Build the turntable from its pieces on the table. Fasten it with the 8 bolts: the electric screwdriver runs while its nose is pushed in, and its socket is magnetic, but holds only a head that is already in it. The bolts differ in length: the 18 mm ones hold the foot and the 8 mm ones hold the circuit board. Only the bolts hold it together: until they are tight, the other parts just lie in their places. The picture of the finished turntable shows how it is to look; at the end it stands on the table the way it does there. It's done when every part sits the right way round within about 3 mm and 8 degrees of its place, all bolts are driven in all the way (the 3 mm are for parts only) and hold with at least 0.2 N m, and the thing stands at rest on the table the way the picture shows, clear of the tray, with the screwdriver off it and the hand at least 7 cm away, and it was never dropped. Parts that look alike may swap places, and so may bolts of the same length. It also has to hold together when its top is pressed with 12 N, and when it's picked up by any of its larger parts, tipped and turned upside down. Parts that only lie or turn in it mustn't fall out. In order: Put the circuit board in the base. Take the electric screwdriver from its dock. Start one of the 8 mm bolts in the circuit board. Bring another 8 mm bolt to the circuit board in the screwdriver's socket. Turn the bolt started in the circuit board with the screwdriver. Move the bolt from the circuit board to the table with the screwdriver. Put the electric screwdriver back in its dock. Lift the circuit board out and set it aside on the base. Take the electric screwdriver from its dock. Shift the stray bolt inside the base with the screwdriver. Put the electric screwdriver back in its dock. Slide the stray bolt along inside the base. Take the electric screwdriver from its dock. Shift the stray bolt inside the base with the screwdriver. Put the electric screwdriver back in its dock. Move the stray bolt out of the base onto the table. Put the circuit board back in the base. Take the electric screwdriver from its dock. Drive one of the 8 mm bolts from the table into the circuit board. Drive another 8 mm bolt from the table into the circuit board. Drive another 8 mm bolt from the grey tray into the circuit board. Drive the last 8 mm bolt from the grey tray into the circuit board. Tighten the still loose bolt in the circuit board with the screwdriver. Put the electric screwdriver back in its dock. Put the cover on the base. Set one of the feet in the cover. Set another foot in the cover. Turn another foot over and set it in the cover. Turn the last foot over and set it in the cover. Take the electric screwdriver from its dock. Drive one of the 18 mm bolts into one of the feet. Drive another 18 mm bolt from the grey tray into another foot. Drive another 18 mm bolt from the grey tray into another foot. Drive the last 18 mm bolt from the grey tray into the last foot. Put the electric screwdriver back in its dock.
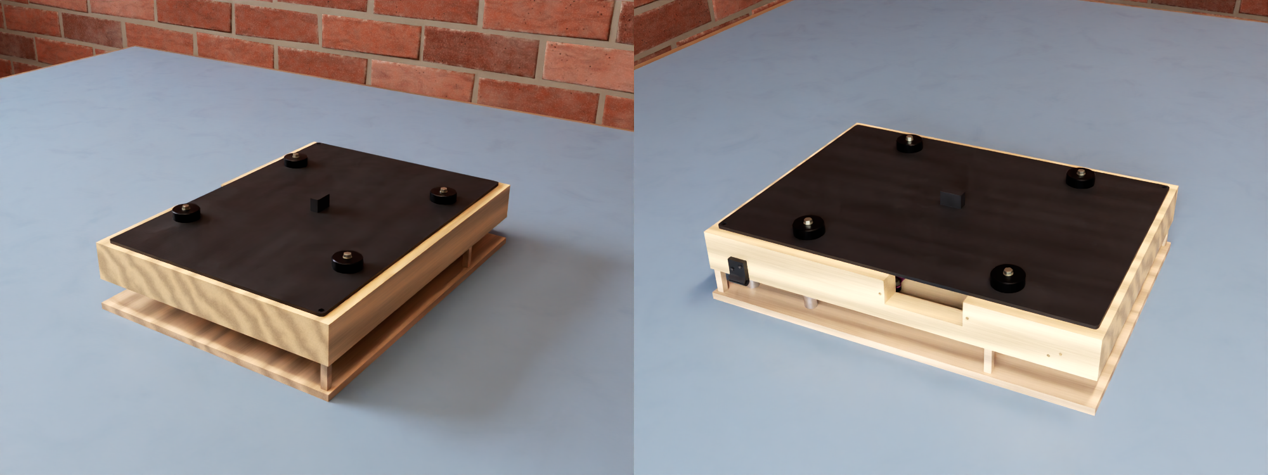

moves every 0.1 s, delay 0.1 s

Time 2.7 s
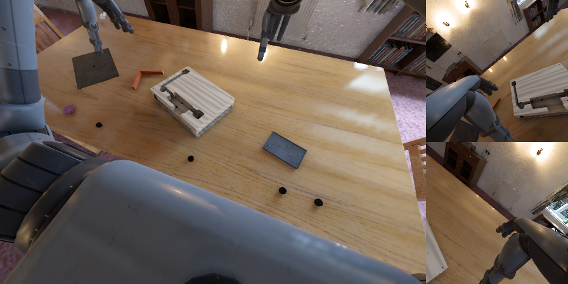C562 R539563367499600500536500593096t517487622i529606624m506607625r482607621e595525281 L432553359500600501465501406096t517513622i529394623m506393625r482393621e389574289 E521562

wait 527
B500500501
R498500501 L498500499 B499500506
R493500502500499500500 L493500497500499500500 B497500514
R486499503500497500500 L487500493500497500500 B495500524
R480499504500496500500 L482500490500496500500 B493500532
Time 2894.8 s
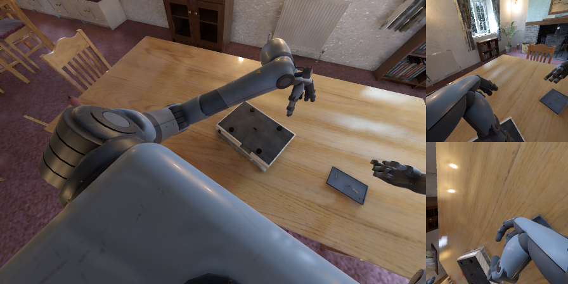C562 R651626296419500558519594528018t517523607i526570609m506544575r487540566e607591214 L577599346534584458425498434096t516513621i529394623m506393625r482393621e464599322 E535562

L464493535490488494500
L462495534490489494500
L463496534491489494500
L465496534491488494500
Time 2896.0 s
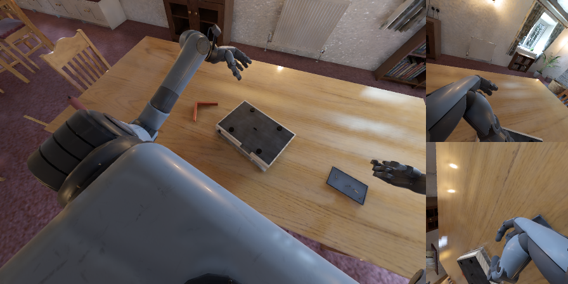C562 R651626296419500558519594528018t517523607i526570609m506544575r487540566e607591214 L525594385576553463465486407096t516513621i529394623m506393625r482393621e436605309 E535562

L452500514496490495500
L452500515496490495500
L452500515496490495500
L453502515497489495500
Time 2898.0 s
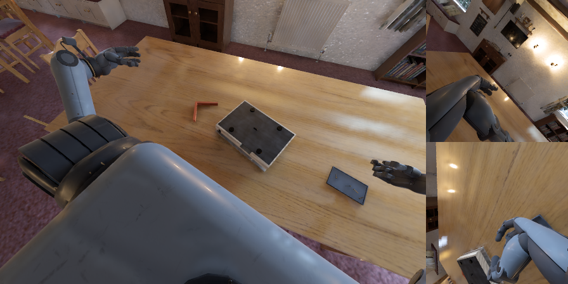C562 R651626296419500558519594528018t517523607i526570609m506544575r487540566e607591214 L417585388593521529533482407096t516513621i529394623m506393625r482393621e415607274 E535562

L457492484502490498500
L458492481503491498500
L459493478504491499500
L461494474504491500500
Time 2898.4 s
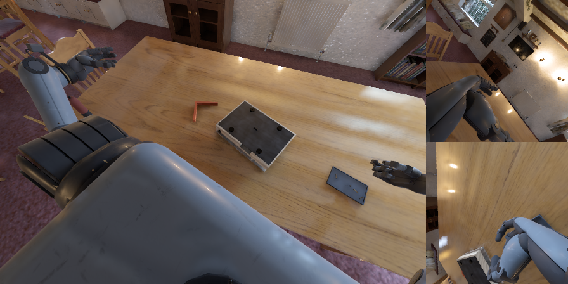C562 R651626296419500558519594528018t517523607i526570609m506544575r487540566e607591214 L398582380588518543546485412096t516513621i529394623m506393625r482393621e414607268 E535562

L462495472505492500500
L462494472505492500500
L462494472504491500500
L462494471504491500500
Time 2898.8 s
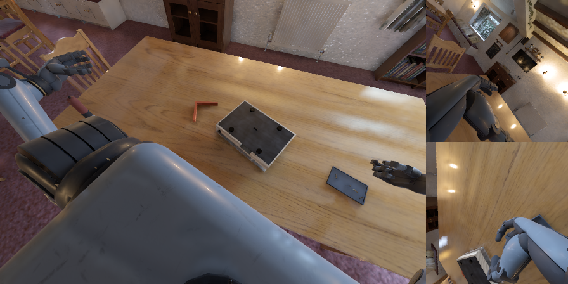C562 R651626296419500558519594528018t517523607i526570609m506544575r487540566e607591214 L381579368581515556558491419096t516513621i529394623m506393625r482393621e415607261 E535562

L463493471505492500500
L462491471505491500500
L462491471505491501500
L464494471504492501500
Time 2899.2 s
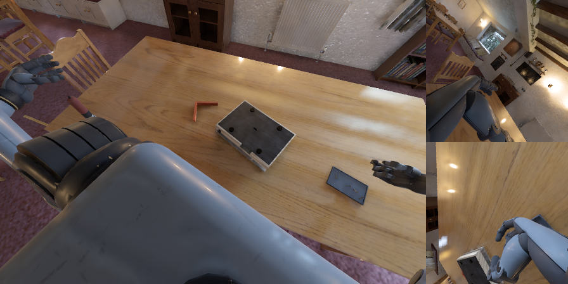C562 R651626296419500558519594528018t517523607i526570609m506544575r487540566e607591214 L364575355573511567568497427096t516513621i529394623m506393625r482393621e414606257 E535562

L469501474504493501500
L476508480504494500500
L481517485502495500500
L486526489501496500500
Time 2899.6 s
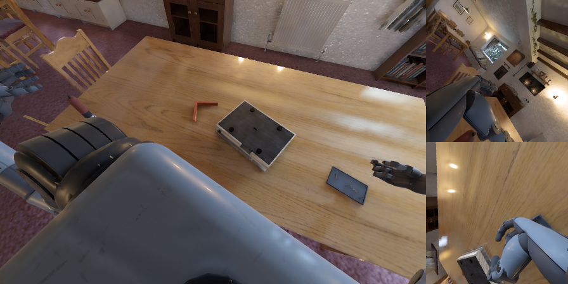C562 R651626296419500558519594528018t517523607i526570609m506544575r487540566e607591214 L352579346566508575575502433096t516513621i529394623m506393625r482393621e415606255 E535562

L491535493501497500500
L496542497
L500544500
L502544502
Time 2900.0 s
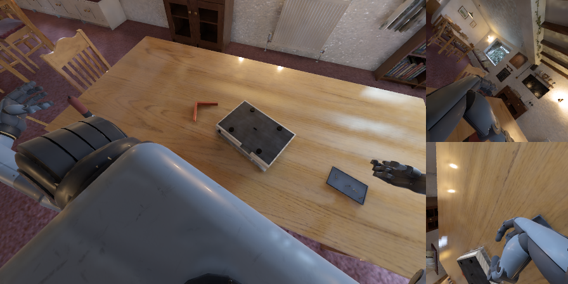C562 R651626296419500558519594528018t517523607i526570609m506544575r487540566e607591214 L350596344564507576576502436096t516513621i529394623m506393625r482393621e419609256 E535562

L503541503
L503536503
L502529502500500501500
L501523503
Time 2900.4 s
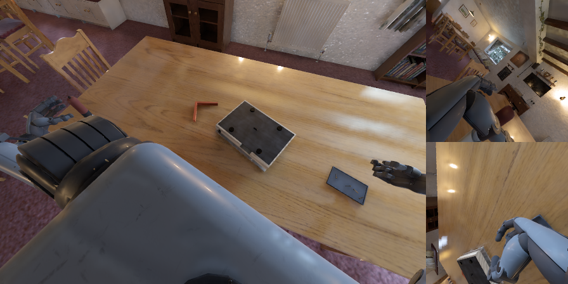C562 R651626296419500558519594528018t517523607i526570609m506544575r487540566e607591214 L351612345564507576576503435096t516513621i529394623m506393625r482393621e421610259 E535562

L500516502
L499510501
L499505500
L500502500
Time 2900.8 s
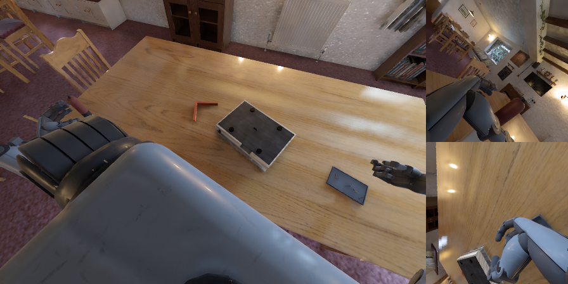C562 R651626296419500558519594528018t517523607i526570609m506544575r487540566e607591214 L351617346564507576576503435096t516513621i529394623m506393625r482393621e421611260 E535562

hold
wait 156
L501500501
L503501503
L506501507
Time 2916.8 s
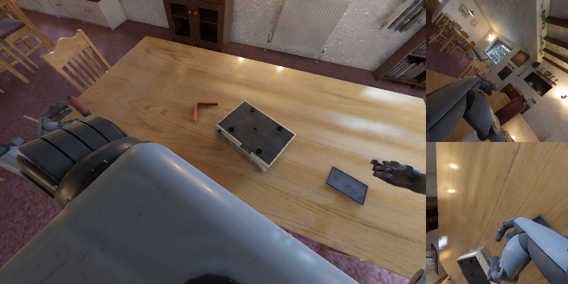C562 R651626296419500558519594528018t517523607i526570609m506544575r487540566e607591214 L351617346564507576576503435096t516513621i529394623m506393625r482393621e421611260 E535562

L512500514
L518500519e513507508
L520501521
L520502522
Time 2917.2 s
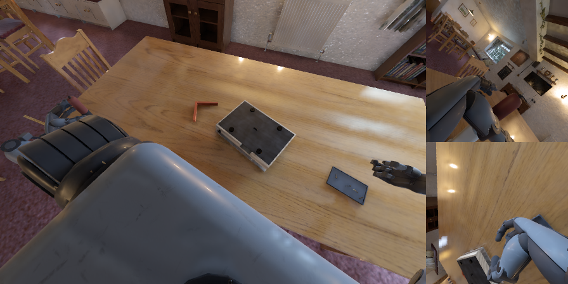C562 R651626296419500558519594528018t517523607i526570609m506544575r487540566e607591214 L357618353564507576576503435096t516513621i529394623m506393625r482393621e426614263 E535562

L518503520
L514502516
L511501513
L508500510
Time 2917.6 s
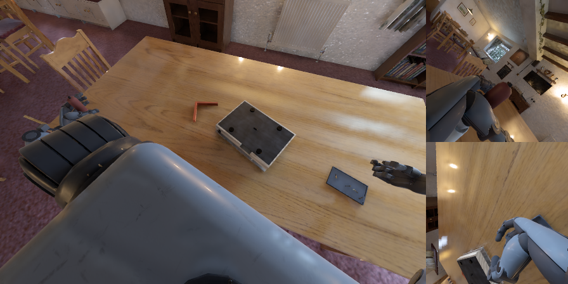C562 R651626296419500558519594528018t517523607i526570609m506544575r487540566e607591214 L364619361564507576576503435096t516513621i529394623m506393625r482393621e430615265 E535562

L506500507
L504500504
hold
hold
